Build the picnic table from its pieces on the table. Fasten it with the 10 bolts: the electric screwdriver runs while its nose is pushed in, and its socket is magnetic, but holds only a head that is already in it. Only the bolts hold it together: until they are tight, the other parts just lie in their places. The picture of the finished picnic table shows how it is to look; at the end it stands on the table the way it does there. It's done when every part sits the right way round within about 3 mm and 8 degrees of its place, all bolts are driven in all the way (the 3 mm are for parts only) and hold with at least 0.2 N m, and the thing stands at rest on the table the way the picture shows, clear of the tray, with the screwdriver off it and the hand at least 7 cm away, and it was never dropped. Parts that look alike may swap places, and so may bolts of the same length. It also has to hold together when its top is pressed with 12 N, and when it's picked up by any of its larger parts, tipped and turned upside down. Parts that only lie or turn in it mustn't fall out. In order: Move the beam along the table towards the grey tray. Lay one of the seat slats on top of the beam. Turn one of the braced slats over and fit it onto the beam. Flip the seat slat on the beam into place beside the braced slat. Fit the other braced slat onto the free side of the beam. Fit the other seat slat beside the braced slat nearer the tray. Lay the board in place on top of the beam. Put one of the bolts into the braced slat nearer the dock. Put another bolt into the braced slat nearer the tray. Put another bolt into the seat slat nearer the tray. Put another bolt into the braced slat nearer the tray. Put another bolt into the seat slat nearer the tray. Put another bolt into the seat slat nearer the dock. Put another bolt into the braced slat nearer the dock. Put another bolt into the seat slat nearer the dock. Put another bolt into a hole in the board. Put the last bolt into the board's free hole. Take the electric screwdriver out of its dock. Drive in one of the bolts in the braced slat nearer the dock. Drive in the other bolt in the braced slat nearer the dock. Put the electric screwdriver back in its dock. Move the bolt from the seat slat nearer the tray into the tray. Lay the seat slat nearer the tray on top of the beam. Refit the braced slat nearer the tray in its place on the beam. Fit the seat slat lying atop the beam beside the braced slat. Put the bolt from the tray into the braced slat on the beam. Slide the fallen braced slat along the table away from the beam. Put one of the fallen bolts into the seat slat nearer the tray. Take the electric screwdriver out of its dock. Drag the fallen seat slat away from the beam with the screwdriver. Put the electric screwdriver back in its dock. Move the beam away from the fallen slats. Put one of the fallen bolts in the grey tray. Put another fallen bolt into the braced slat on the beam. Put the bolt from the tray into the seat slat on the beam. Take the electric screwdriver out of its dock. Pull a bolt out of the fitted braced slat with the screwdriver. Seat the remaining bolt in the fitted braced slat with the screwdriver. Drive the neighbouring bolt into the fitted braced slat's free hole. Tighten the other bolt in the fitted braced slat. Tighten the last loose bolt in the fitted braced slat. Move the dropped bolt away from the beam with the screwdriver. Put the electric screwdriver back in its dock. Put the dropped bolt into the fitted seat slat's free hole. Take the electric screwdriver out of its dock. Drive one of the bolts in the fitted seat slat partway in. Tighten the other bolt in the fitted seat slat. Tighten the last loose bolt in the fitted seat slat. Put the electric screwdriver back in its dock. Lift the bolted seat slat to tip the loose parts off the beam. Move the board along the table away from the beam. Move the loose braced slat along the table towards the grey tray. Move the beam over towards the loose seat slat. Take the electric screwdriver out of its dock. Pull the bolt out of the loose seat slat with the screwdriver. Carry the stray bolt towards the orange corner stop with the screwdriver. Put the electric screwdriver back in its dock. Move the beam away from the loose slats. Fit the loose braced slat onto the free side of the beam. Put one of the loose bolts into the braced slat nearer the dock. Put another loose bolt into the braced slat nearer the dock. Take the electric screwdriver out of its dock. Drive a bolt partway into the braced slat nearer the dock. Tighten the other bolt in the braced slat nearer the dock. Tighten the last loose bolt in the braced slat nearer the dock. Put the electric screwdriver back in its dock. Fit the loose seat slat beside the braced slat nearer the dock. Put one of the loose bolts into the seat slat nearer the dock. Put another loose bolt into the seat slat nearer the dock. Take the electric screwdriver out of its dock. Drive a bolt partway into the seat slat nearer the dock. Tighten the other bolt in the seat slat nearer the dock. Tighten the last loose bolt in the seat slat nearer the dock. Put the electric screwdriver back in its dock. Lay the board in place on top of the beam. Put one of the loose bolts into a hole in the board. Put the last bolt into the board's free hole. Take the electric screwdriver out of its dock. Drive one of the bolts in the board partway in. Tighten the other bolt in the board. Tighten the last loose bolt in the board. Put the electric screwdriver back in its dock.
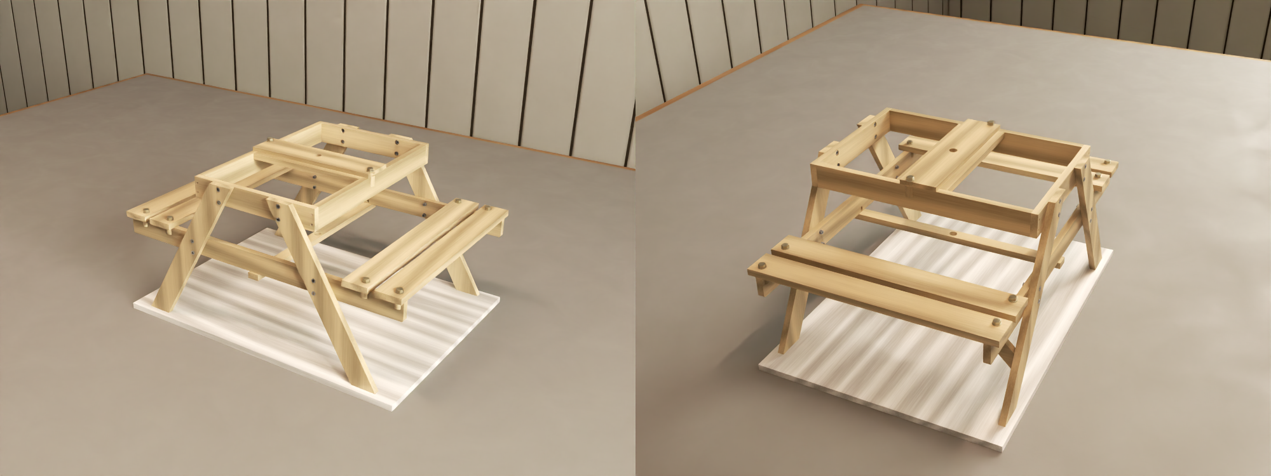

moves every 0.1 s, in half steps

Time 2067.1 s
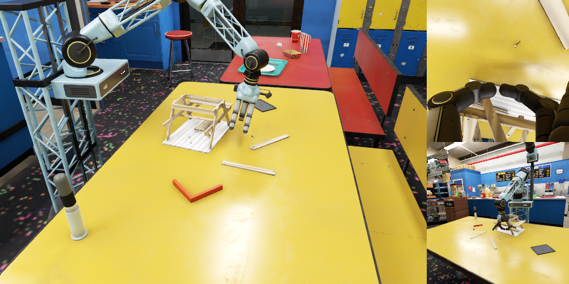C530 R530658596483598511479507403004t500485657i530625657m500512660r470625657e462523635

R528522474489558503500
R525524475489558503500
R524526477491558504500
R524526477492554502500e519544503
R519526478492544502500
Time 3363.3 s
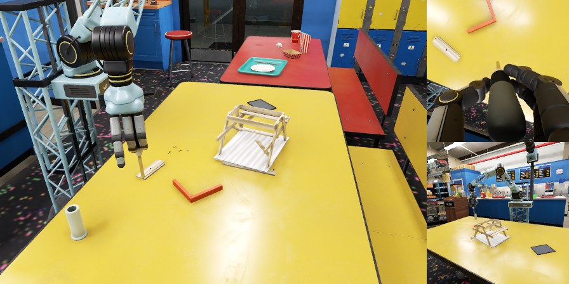C530 R440611457504600502518502402025t500479675i530519677m500527678r470595676e438499564

R587494544502502501500
R589490545502502501500
R591490546500502500500e529510543
R592494545500502500500
R592496545499502502500
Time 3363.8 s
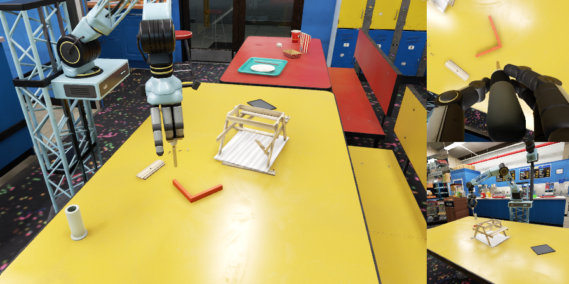C530 R465610470502600503516503401025t500479675i530519677m500527678r470595676e446501575

R588496547499504502500
R587496549
R589496550500502500500e524520536
R589496545500502500500
R590498544500504500500
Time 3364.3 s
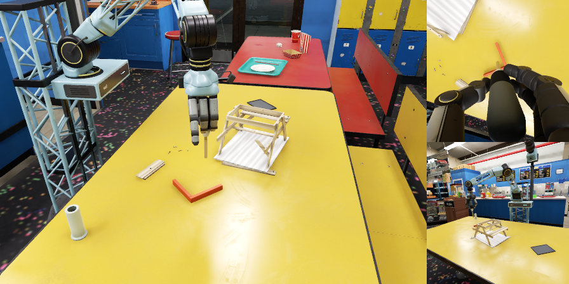C530 R492609484500600502513502401025t500479675i530518677m500527678r470595676e452506585

R587496544
R585494545498502499500
R585494548498504499500e525526529
R586492546
R591492542500504500500i500480491
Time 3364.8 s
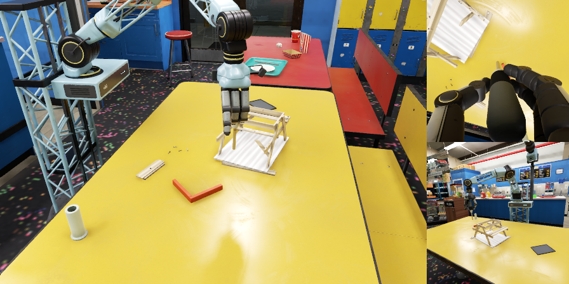C530 R513609495500600501510501401025t500479675i530518677m500527678r470595676e459513592

R592492540
R594494541499504497500
R592494545i500481492e524538511
R584498543499504497500
R577506539498504499500
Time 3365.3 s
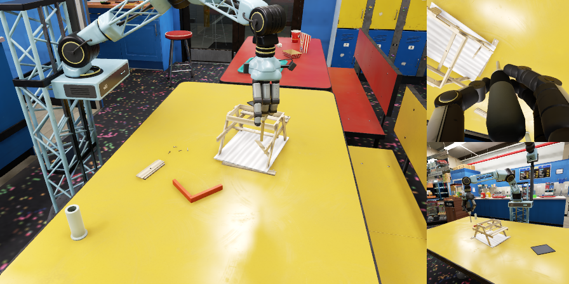C530 R540608508500600501506501400025t500479675i530518677m500527678r470595676e465523594

R561518530
R542532523499502497500
R526546514
R511558506
R503564499
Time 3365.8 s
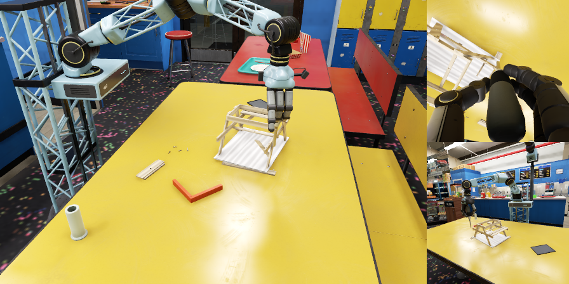C530 R551618513500600500505500400025t500479675i530518677m500527678r470595676e469532593

R498566499
R497560501e512528507
R497554501
R497546501
R498536499
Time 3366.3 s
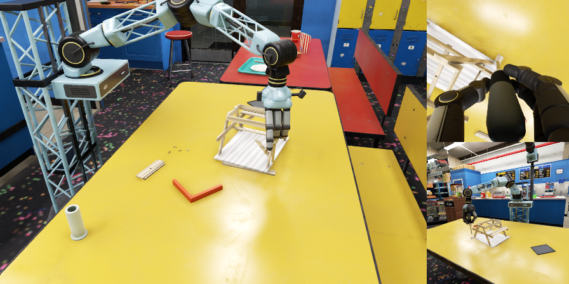C530 R551634513500600500505500400025t500479675i530518677m500527678r470595676e472539594

R498524499
R500514500
R497506501
R497500501
hold
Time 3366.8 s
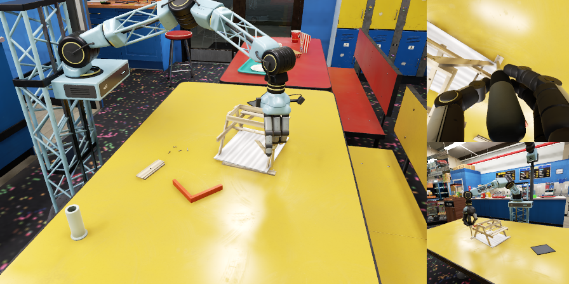C530 R550639513500600500505500400025t500479675i530518677m500527678r470595676e473541594

Rt500523491
hold
Rm500478492
Rt500523490
hold
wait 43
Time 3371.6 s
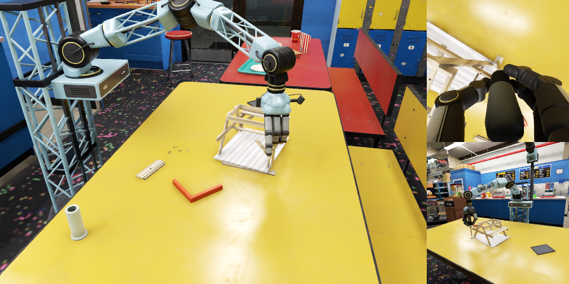C530 R550639513500600500505500400025t500478675i530518677m500527678r470595676e473541594

R503500499
R506504501497500501500
R508506502
R508504502497500501500
R505502498
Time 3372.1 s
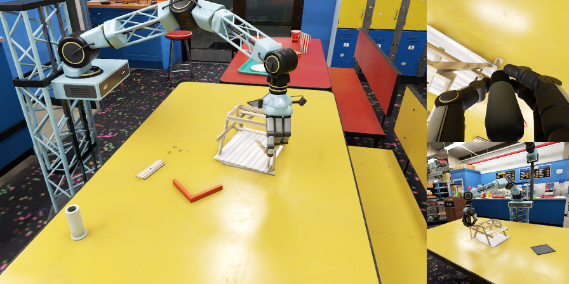C530 R552641513500600498505498400025t500478675i530518677m500527678r470595676e473543594

R503500499498500499500
hold
hold
hold
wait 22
R497500501
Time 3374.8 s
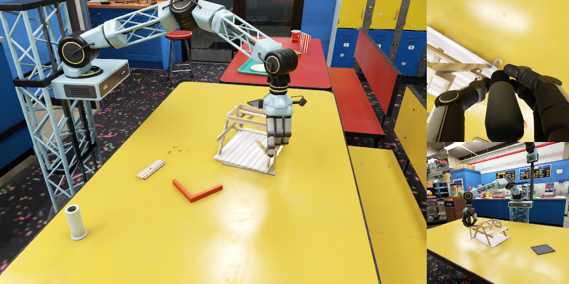C530 R552641513500600498505498400025t500478675i530518677m500527678r470595676e473543594

R497502501
R500502500
hold
R500500500
R499502502500510500500
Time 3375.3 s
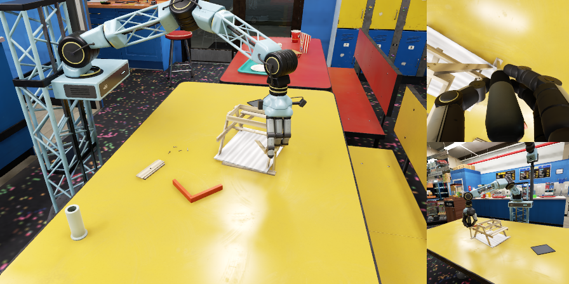C530 R552642513500600498505498400025t500479675i530518677m500527678r470595676e474543594

R499500502500524500500
R501500503500534500500
R501500503500538500500
R501500503500538500500e507516508
R501502503500536500500
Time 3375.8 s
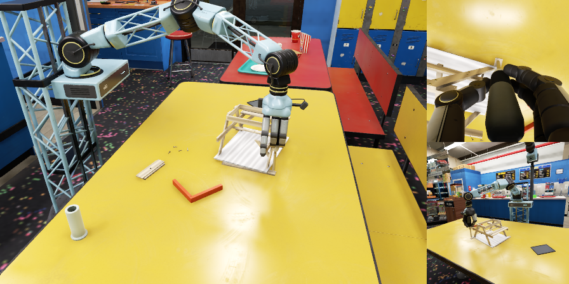C530 R552642513499600498478498402025t500478675i530518677m500527678r470595676e474545595

R503502504500536500500
R503500504500536500500
R502500501500516500500
R498498499500486500500
R496498498500468500500
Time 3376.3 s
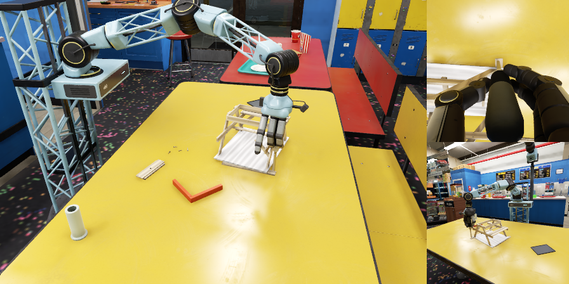C530 R553642514499600498459498409025t500479675i530518677m500527678r470595676e475547596

R497498496500464500500
R497498496500464500500
R497498496500462500500
R497498496500462500500e498496499
R497498496500464500500
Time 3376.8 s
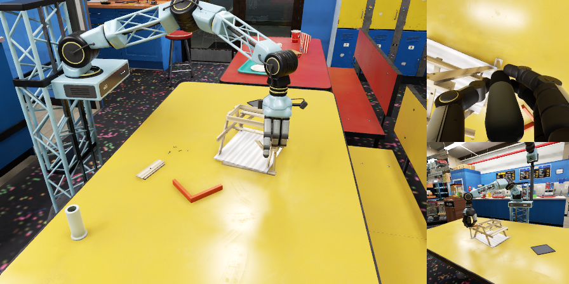C530 R552642513499600498493498400025t500479675i530518677m500527678r470595676e474544594

R498498499500464500500
R499498497500464500500
R499498497498464499500
R499496497498464499500
R499496497500464500500
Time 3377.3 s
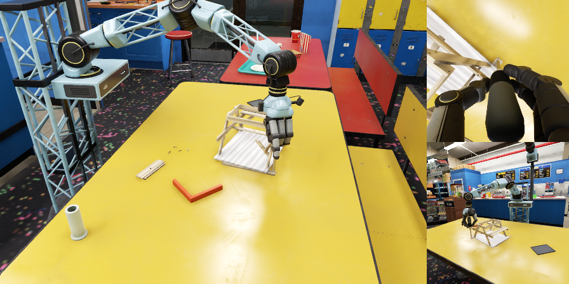C530 R552642512501600497527497404025t500478675i530518677m500527678r470595676e473542593

R500498496500464500500
R500498496500464500500
R500498496500464500500e499498493
R499498497500482500500
R499498502500512500500
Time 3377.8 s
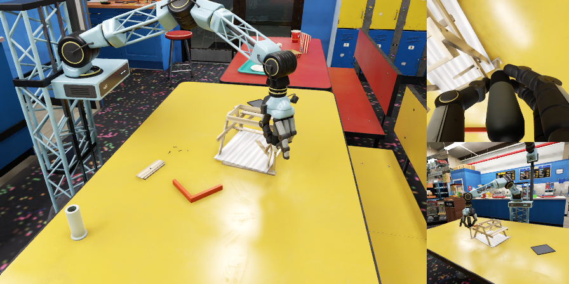C530 R552642511501600498554498416025t500479675i530518677m500527678r470595676e472541591

R500498504500532500500
R501498503500538500500
R501498503500538500500
R498498504500536500500
R500498504500536500500
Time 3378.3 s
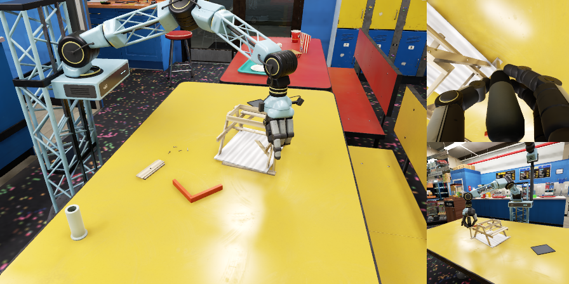C530 R552642512500600498527498404025t500479675i530518677m500527678r470595676e473542593

R500498504500538500500
R501498503500528500500
Re502508508
hold
hold
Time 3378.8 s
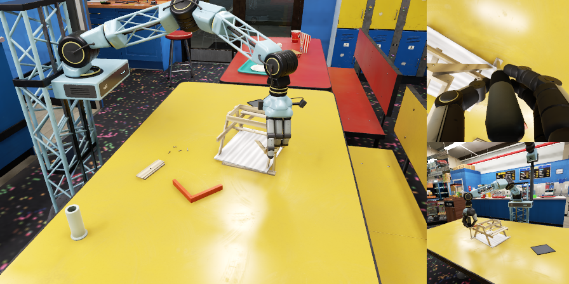C530 R552642513500600498505498400025t500478675i530518677m500527678r470595676e474544594

hold
hold
hold
hold
hold
hold
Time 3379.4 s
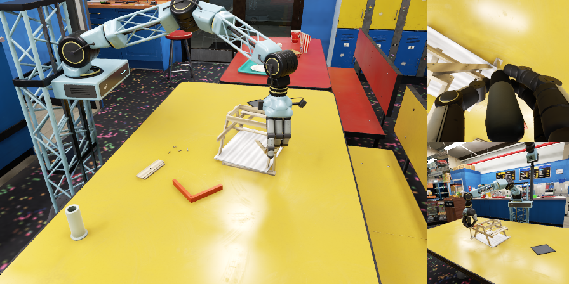C530 R552642513500600498505498400025t500478675i530518677m500527678r470595676e474544594

hold
hold
hold
hold
hold
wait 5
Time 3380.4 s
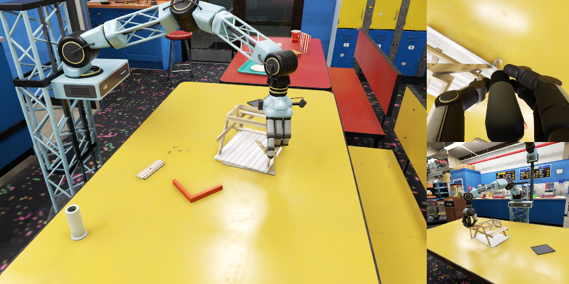C530 R552642513500600498505498400025t500478675i530518677m500527678r470595676e474544594

hold
hold
hold
hold
hold
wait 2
